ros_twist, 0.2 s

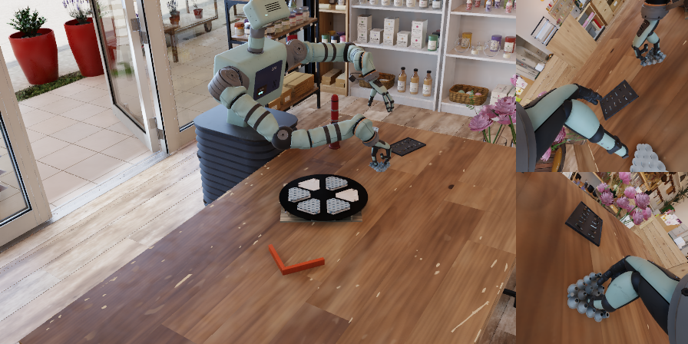R 621 39 17, 0 0 -100, 65 76 0, 14, tips 13 20 104, 13 57 105, 5 36 60. L 503 260 147, 0 1 -100, -99 17 0, 81, tips 13 11 103, 18 -89 104, 3 -89 105. Base. Camera 1378 -1670 1007, -55 68 -48, 80 60 -7

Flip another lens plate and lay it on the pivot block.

right_twist: {linear: {x: -0.012, y: -0.004, z: -0.003}, angular: {x: -0.01, y: 0.00, z: -0.09}}
right_gripper: {position: 0.006}
right_thumb: {thumb_x: -0.004, thumb_y: -0.029, thumb_z: 0.010}
right_index: {index_x: -0.008, index_y: 0.031, index_z: 0.010}
right_middle: {middle_x: 0.000, middle_y: 0.000, middle_z: -0.008}
left_twist: {linear: {x: 0.000, y: 0.000, z: 0.000}, angular: {x: 0.00, y: 0.00, z: 0.00}}
left_gripper: {position: 0.081}
left_thumb: {thumb_x: 0.000, thumb_y: 0.000, thumb_z: 0.000}
left_index: {index_x: 0.000, index_y: 0.000, index_z: 0.000}
left_middle: {middle_x: 0.000, middle_y: 0.000, middle_z: 0.000}
cmd_vel: {linear: {x: 0.000, y: 0.000}, angular: {z: 0.00}}
